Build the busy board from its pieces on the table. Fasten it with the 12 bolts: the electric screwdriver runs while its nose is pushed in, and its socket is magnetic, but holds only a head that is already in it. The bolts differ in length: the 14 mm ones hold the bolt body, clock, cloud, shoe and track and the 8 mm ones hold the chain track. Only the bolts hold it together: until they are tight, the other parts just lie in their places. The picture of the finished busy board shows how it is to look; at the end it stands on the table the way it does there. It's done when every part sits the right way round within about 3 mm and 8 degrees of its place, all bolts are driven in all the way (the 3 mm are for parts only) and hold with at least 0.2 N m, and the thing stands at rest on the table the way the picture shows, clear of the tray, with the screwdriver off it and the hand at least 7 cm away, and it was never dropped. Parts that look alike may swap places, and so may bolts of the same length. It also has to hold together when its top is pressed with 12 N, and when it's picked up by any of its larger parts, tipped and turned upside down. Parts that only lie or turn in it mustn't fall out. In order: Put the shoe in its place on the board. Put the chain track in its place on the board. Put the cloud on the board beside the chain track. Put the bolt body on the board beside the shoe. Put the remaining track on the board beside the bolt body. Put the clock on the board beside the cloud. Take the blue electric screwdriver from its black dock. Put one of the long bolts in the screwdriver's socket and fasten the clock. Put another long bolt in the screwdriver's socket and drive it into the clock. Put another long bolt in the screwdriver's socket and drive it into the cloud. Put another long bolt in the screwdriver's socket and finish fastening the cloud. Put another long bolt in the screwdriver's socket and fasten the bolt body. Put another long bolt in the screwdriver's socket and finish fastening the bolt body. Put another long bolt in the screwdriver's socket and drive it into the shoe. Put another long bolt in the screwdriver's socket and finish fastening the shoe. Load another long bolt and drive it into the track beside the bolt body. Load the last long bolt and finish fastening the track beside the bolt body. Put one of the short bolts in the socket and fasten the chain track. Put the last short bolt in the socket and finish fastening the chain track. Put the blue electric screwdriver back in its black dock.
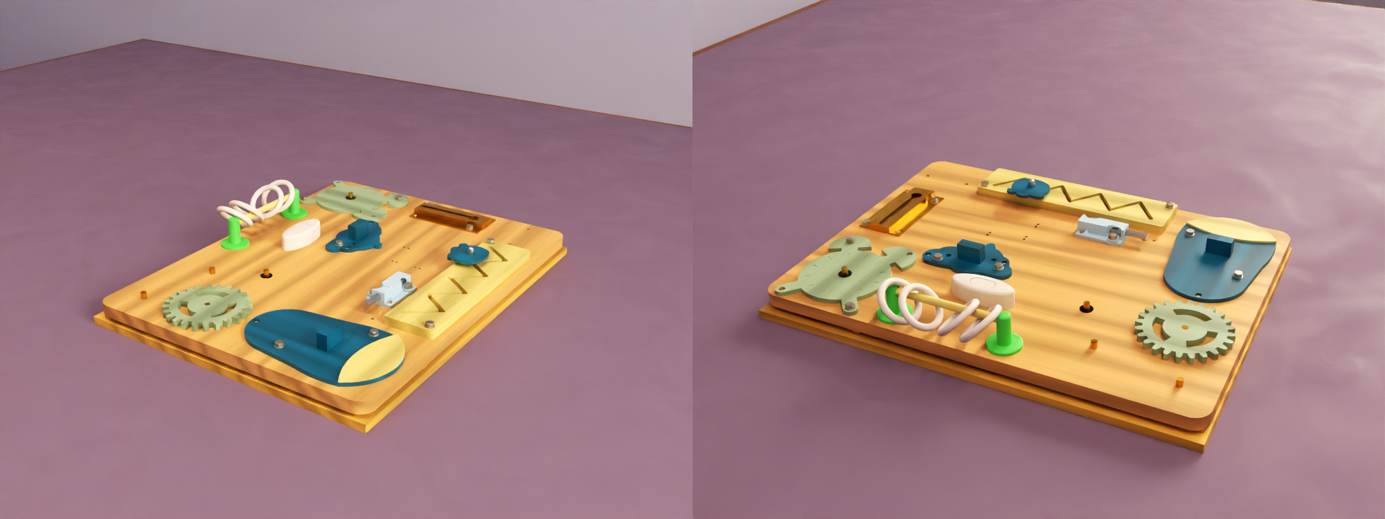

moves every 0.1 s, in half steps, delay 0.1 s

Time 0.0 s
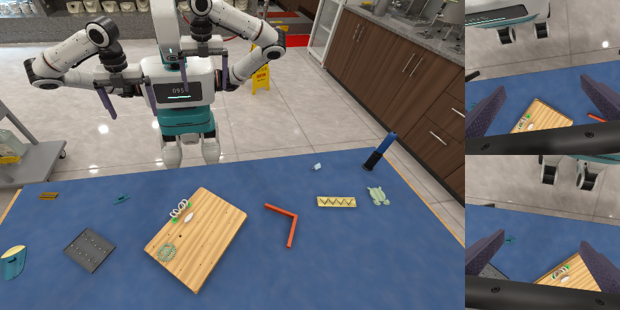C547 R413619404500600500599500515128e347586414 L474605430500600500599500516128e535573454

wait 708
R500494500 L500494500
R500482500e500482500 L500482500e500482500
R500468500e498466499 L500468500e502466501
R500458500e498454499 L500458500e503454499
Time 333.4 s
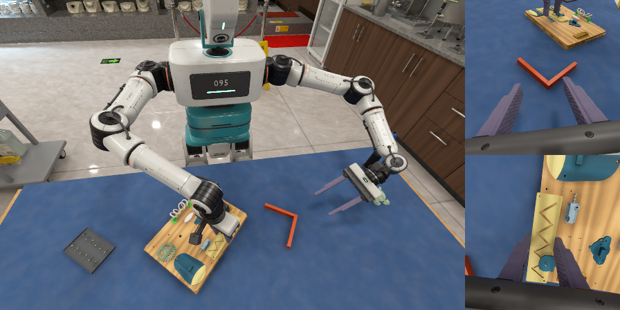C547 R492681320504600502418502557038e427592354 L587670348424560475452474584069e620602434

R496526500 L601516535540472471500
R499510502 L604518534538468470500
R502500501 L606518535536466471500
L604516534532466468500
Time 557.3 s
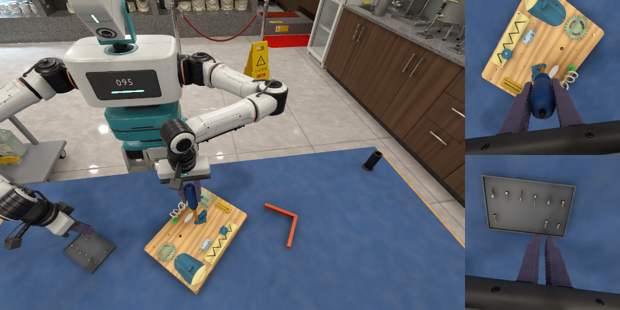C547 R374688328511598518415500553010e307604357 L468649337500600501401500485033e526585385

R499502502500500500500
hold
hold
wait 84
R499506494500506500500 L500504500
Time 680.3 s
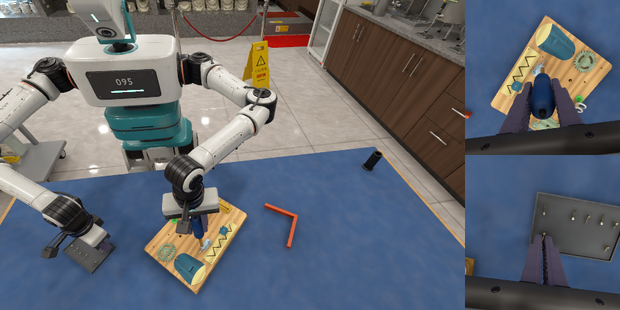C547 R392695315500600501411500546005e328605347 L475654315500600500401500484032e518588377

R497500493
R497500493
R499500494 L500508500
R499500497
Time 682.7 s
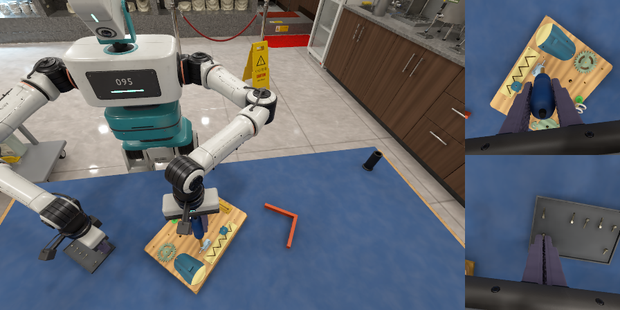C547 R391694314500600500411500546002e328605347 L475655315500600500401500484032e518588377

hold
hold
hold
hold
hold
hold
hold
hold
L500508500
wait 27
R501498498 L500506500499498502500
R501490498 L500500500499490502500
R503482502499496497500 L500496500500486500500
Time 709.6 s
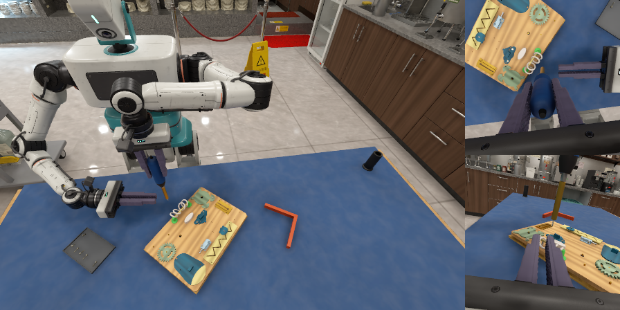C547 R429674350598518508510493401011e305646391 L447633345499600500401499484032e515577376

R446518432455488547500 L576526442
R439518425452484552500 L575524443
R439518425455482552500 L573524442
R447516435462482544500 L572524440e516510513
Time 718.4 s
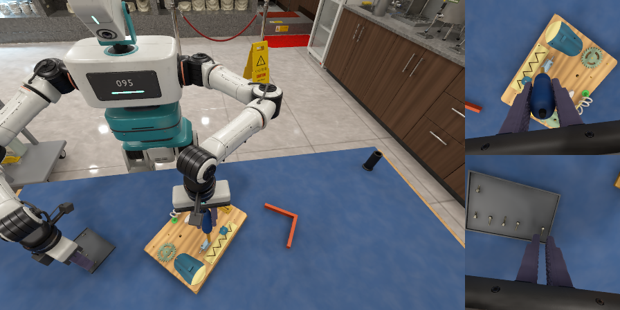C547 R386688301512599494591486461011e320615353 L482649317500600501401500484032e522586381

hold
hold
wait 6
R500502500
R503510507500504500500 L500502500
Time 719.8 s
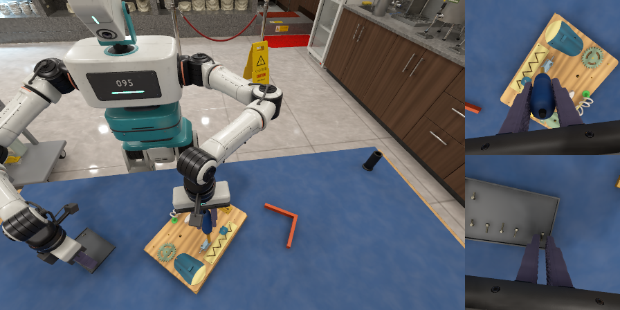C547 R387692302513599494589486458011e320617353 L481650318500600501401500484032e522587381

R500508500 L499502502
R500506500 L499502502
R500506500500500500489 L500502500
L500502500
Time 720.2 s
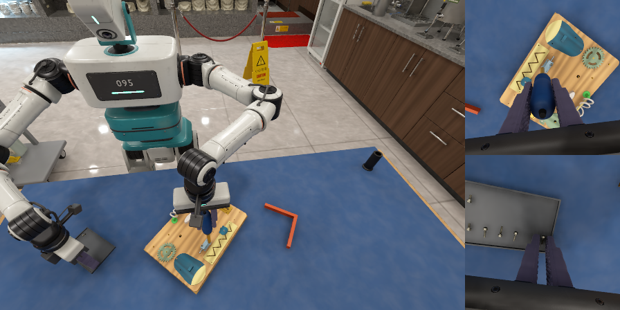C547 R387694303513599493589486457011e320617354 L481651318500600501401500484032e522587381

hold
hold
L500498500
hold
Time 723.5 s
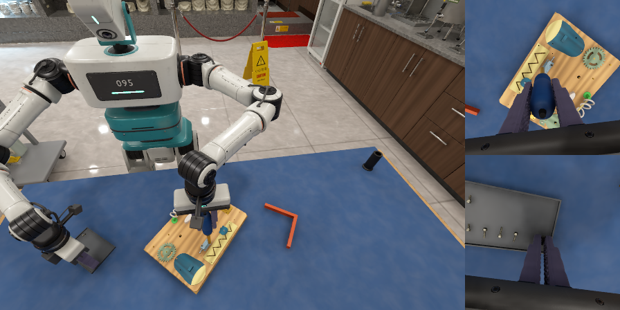C547 R387694303512599494589487457006e321617353 L482653318500600501401500484032e522588381

R496500507508500517500 L500510500
R497502505508500517500 L500512500
hold
R499502502501500503515
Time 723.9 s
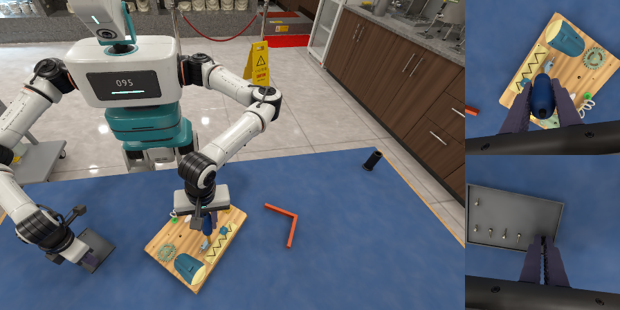C547 R386694304501600499590499456006e327616350 L481653318500600501401500484032e522588381

R499502502500500500505
hold
R501500498
hold
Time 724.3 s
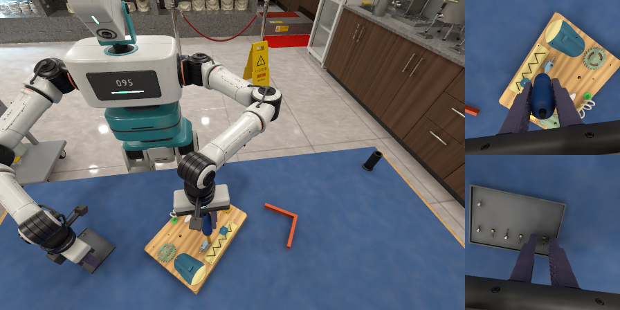C547 R386694305500600499590500456013e327616351 L481653318500600501401500484032e522588381

L500508500
R499500497
R497502491
R494502487 L500508500
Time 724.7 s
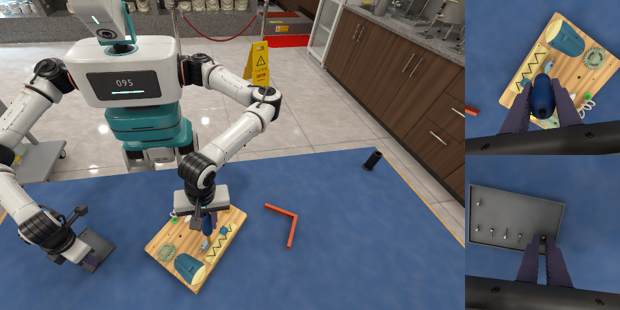C547 R386694304500600499590499456011e327616350 L481653318500600501401500484032e522588381

R497502491
R499504497 L500508500
hold
R500502500 L500508500
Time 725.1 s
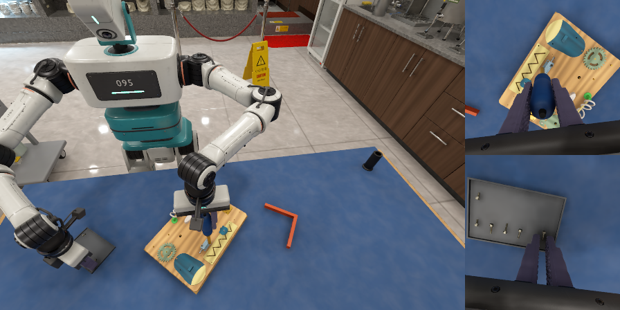C547 R385694303500600499590499456011e328616350 L481654318500600501401500484032e522588381

hold
hold
R500500500500500500496
L500508500
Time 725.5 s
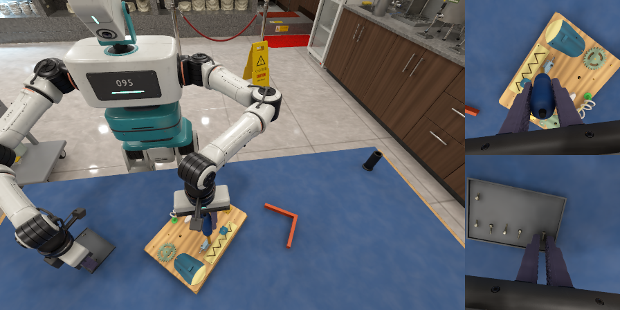C547 R385694302500600499590499456011e328616350 L481654318500600501401501484032e522588380

hold
hold
hold
hold
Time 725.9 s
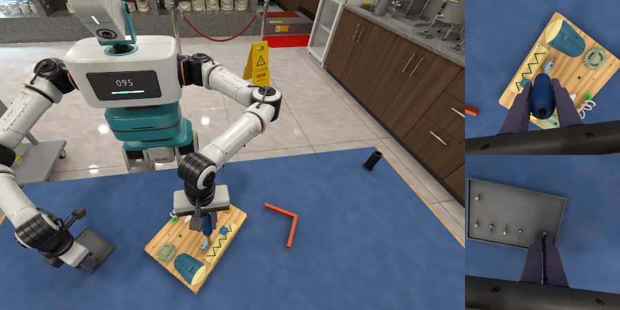C547 R385694303500600499590499456004e328616350 L481654318500600501401500484032e522588381

R502500501 L500508500
R502500504
R503502507
R501502506 L502508501
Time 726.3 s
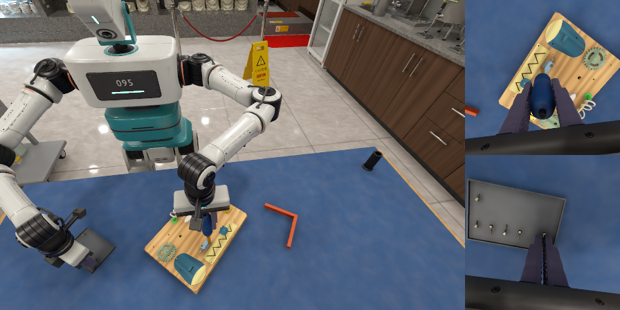C547 R385694303500600499590499456004e327616350 L481654317500600501401500484032e522588380

R502500504
L500508500
hold
L500508500
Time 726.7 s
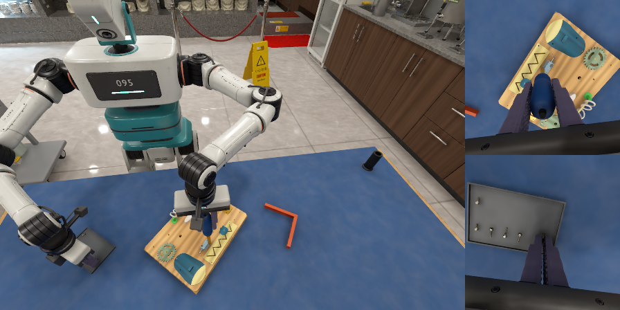C547 R386694304500600499590499456004e327616350 L482654318500600501401500484032e522589381

hold
hold
R500500500500500500495
hold
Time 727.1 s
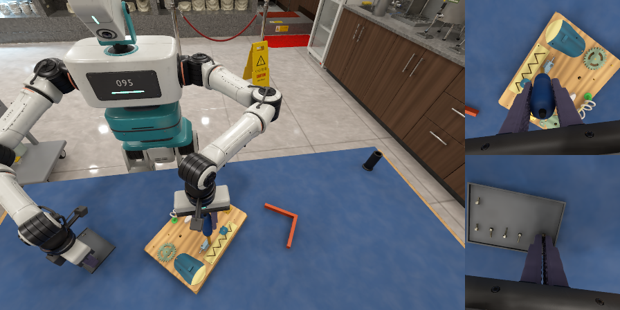C547 R386694304500600499590499456004e327616350 L481654318500600501401500484032e522589381

hold
hold
L500508500
hold
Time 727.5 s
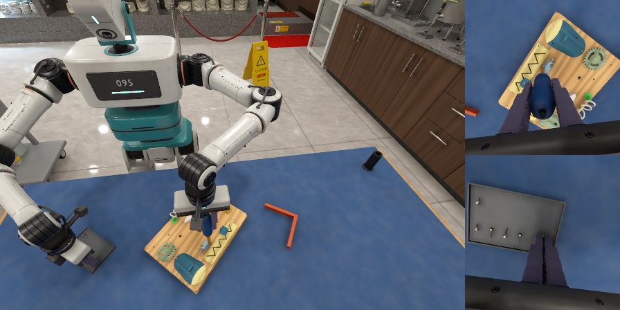C547 R386694304500600499590499456002e327616351 L481654318500600501401500484032e522589381

hold
hold
hold
hold
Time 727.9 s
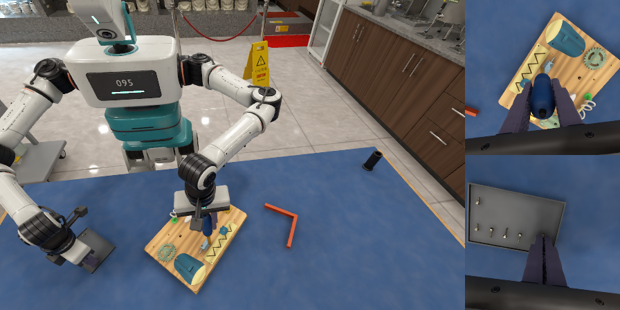C547 R386694304500600499590499456002e327616351 L481654318500600501401500484032e522589381

L500508500
hold
hold
L499508502
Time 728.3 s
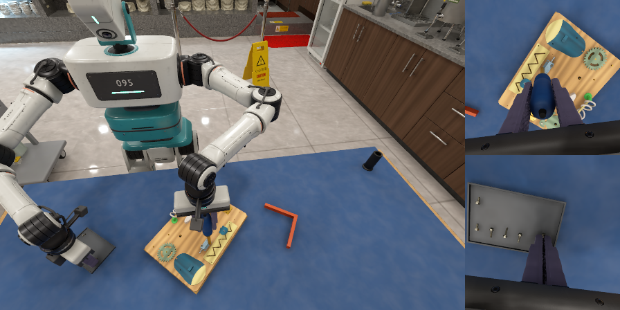C547 R386694304500600499590499456002e327616351 L481654318500600501401500484032e522589381

hold
L500508500
hold
hold
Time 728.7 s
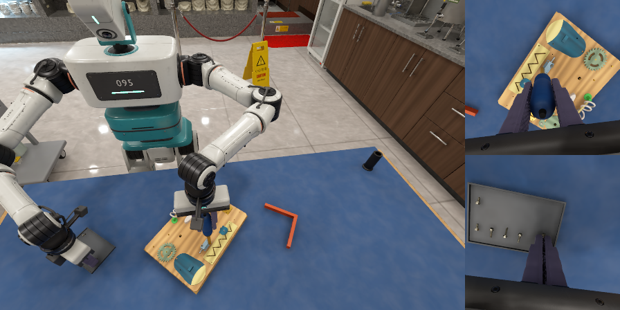C547 R386694304500600499590499456002e327616351 L481654318500600501401500484032e522589381

hold
hold
hold
hold
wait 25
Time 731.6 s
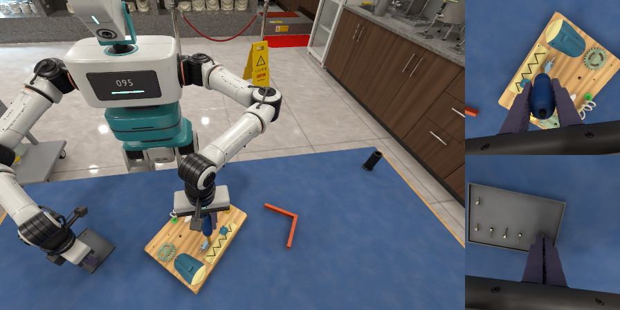C547 R386694304500600499590499456002e327616351 L481655318500600501401500484032e522589381

hold
hold
hold
hold
R500496500 L500504500500494500500
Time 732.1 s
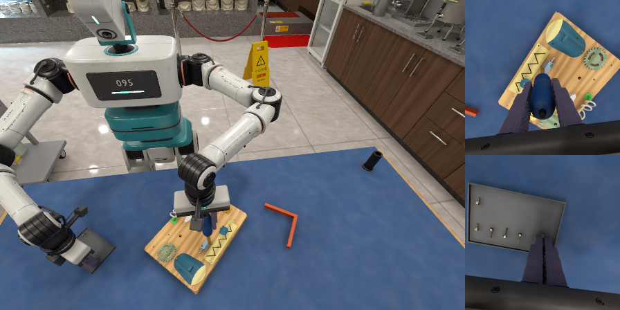C547 R386694304500600499590499456002e327616351 L481655318500600501401500484032e522589381

R500486500 L500500500500488500500
R511478509503506492500 L502494501500488500500
R526474522506514480500 L502492501
R546476544510524466500 L500484500
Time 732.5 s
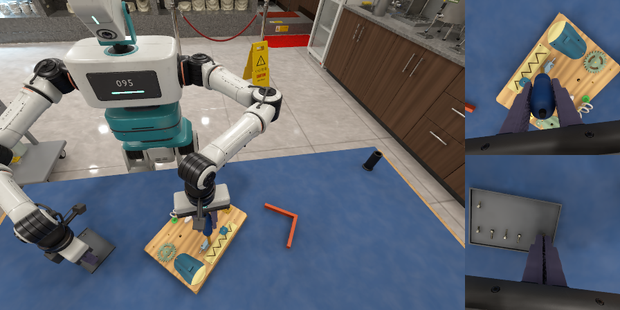C547 R389690306507600501587494452002e324616351 L482654318500600500403500477032e522588381

R564480563515534450500 L499474502
R576484570518540443500 L489470510
R578482571522540440500 L476466518500502500500
R569482566523534446500 L458466535
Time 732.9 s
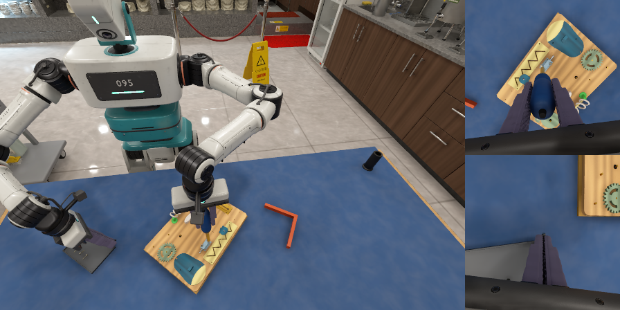C547 R404686321546589505563472428002e312623361 L479648320500600500402500478032e522586381

R558484554522528455500 L440468552500502500500
R542488539516518468500 L430468560500504500500e497480498
R526492526511510479500 L428470560502504501500
R528492527512512477500 L428470560
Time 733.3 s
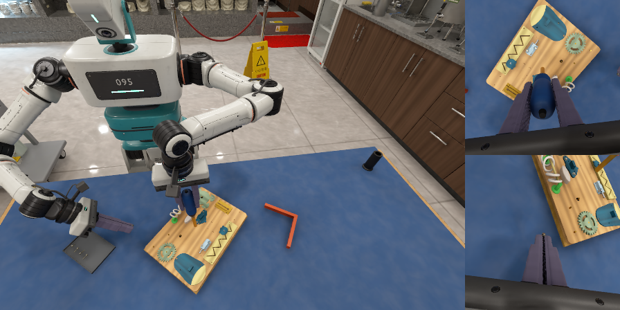C547 R414683330568573507543468416002e307628369 L465641332501600500402501480032e521582380

R539488542521516468500 L428470560502504501500
R554480556530518457500 L428468560
R565476568536520447500 L429470562502504501500e470474483
R570472572541520443500 L429470559
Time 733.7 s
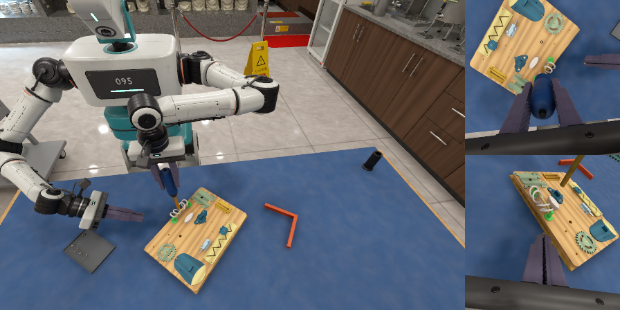C547 R425679341588547509522477405002e305638379 L449635345500600500402500483032e516578377

R565470568543516444500 L429470559502502501500
R550476556536512455500 L444480547500502500500
R535484542527510465500 L464498529500502500500
R521492523515506481500 L481504514
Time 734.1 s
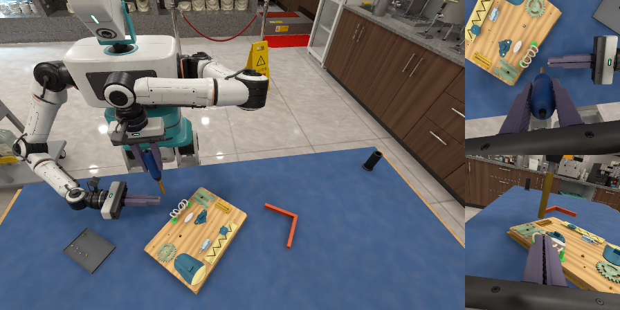C547 R436674354599512508508499400002e311652394 L437631355501600500401501484032e509574373

R509498508504502493500
hold
hold
hold
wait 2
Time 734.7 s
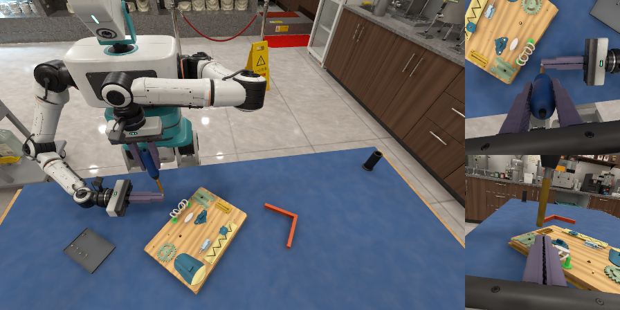C547 R437673355599509507507501400002e312653395 L436632356500600500401500484032e508574373

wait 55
L500502496
L502508489
L502510489
R500498500 L502506494
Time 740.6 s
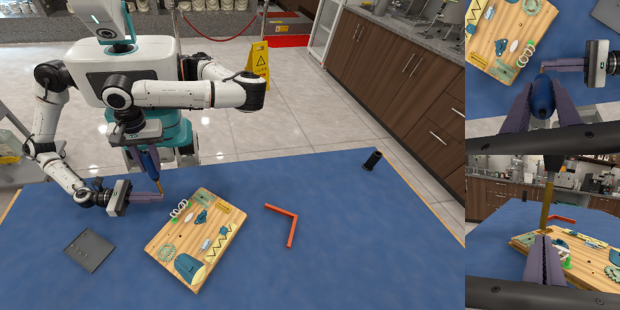C547 R437673355599509507507501400002e312653395 L437633354500600501401500484032e508575372

L499504497
L501504498
L500504500
L500504500
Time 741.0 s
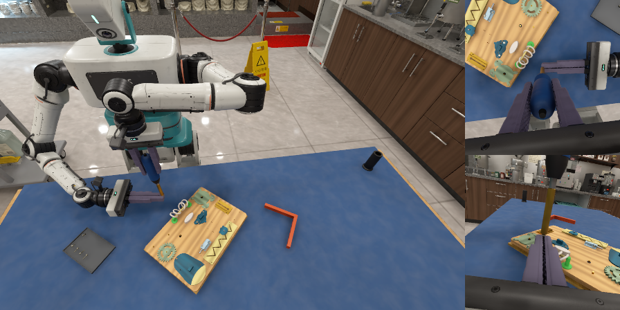C547 R437673355599509507507501400002e312653395 L437635354500600500401500484032e508576372

L500504500
L500506500
L500510500
L500512500
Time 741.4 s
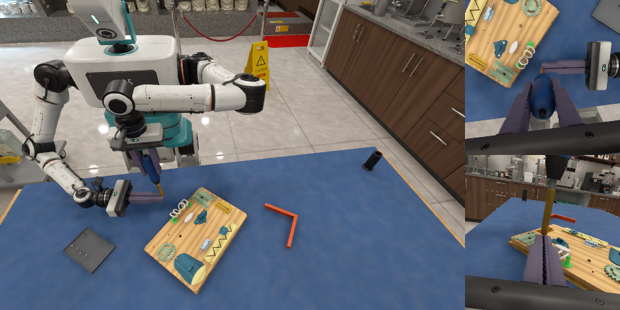C547 R437674355599509507507501400002e312653395 L437636354500600501401500484032e508576372

L500510500
hold
hold
L499504502
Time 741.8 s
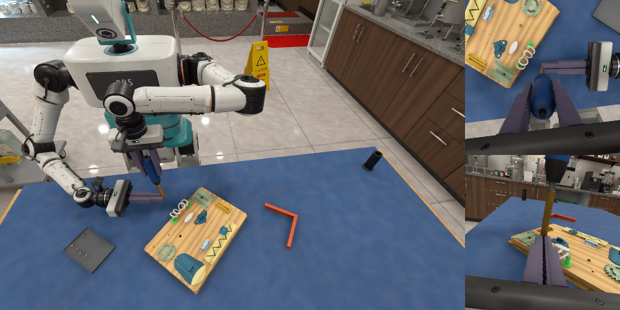C547 R437674354599510507507501400002e311653395 L437636353500600501401501484032e508576372

L499498502
L500492500
L500494500
hold
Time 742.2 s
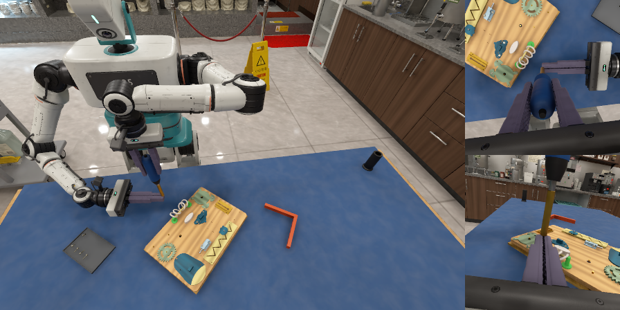C547 R437673355599509507507501400002e312653395 L437635354501600501401501484032e508576372

hold
hold
hold
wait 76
R500500500501500498515
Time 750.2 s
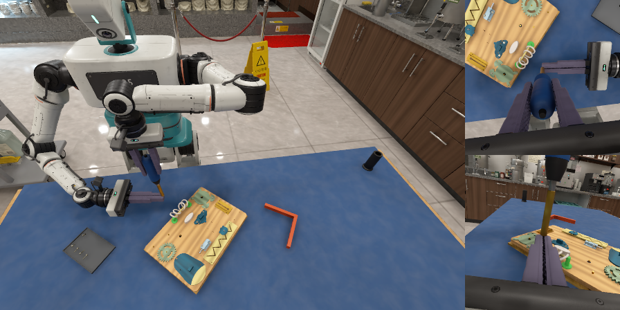C547 R437673355599509507507501400002e312653395 L437635354500600501401501484032e508576372

R500500500501500498510
hold
hold
hold
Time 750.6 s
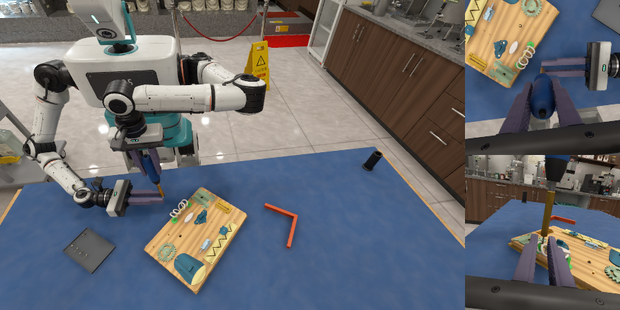C547 R437673355599508507507502400012e312653396 L437635354500600501401500484032e508576372

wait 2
R496500500 L500490500
R488500500 L500482500
R477498499 L510478488
R469496497499500502503 L521478471
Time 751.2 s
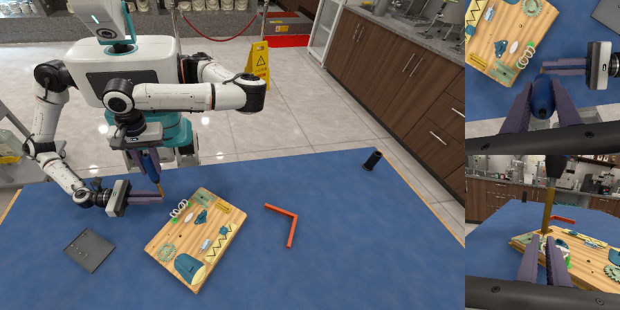C547 R435673354599508507507502400012e310653396 L437633353500600501401500484032e509575373

R469500489492498509500 L539492447
R471508479485496519500 L554510428
R462514463474496533500 L561522416
R446518451464494545503 L560524415
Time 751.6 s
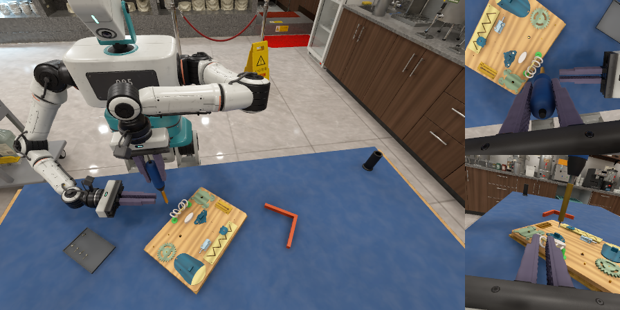C547 R428674351598519508509494401015e304645391 L446633340500600501401500484032e512578374

R435518442459492552495 L560524415
R431518437459490557500 L561524413
R431518437461488556500 L562524414
R435516442466486552500 L561524416
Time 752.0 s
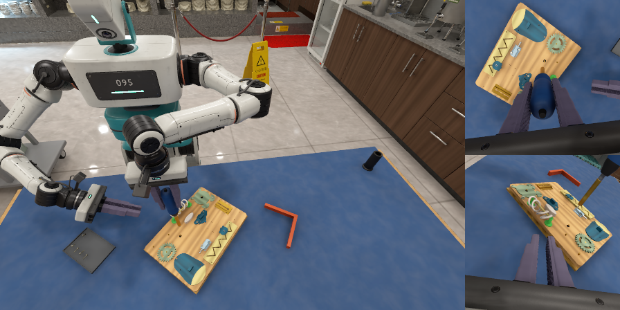C547 R414678338582557501523470407010e297629379 L460639321500600501401500484032e512582373

R451512454477488540500 L559524416497500501500
R467508469485490526500 L558524418
R474506478489492521500 L545528438
R472506477488492523500 L526532464
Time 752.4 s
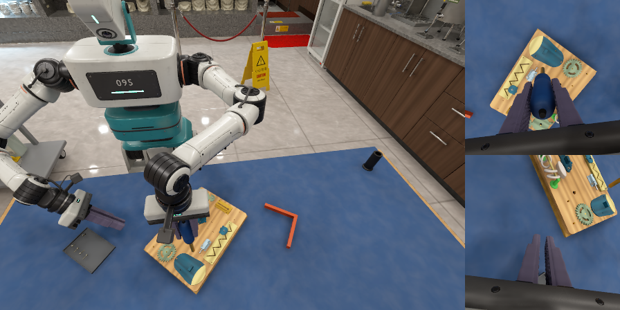C547 R404681329564577497539464416010e299624373 L473645304499600501401499484032e507585370

R458508466484484535500 L510522485
R440510449480476549500
R428510439479472558500
R421512437482470562500
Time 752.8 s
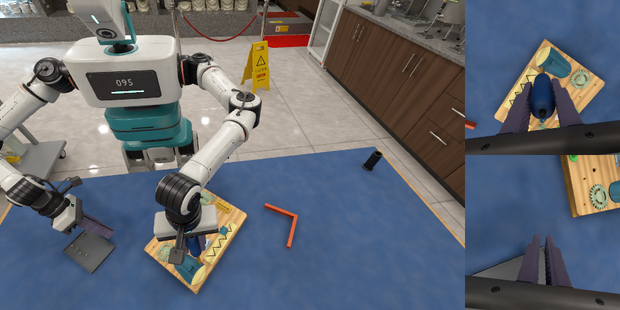C547 R394683320539592493561468427010e305619364 L475649301500600500401500484032e507586370

R422510436483470563500
R428508439487470561500
R447514456492478545500
R469524478495488526500
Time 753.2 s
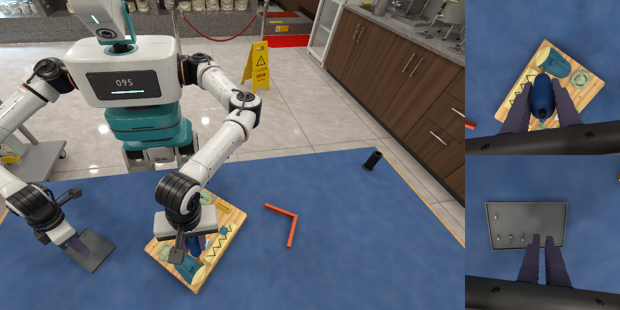C547 R378685307498599486584494446010e316614355 L475649301500600500401500484032e507586370

R487520491497494512500
R497508498 L500498500
hold
L500498500
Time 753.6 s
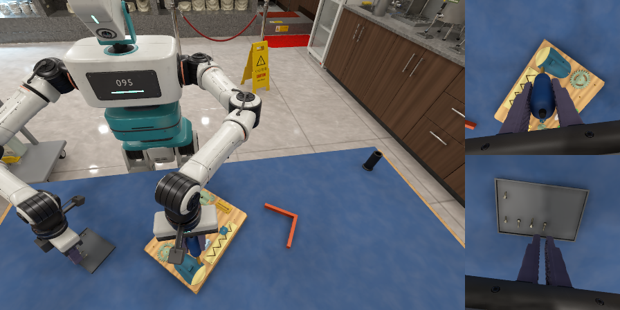C547 R375688305490598484586500449010e317615354 L475649301499600500401500484032e507586370

hold
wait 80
R502508504497506501500 L500502500
R503518509496512502500 L500508500
R505522510496512502500 L502508501
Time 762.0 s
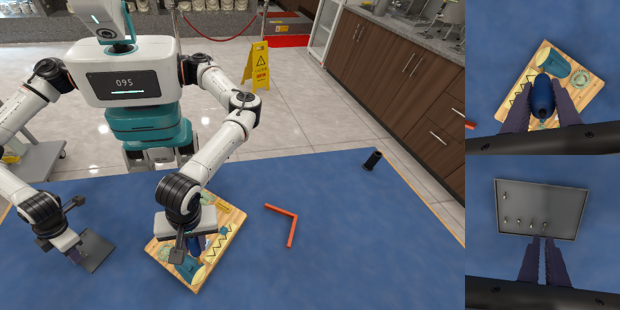C547 R375689305490598483585500447010e318616354 L475650301499600500401500484032e507587370

R503518507497508501500 L502504501
R502512504 L500502500
R501510503500502500500 L499502502
R502508501 L499502502
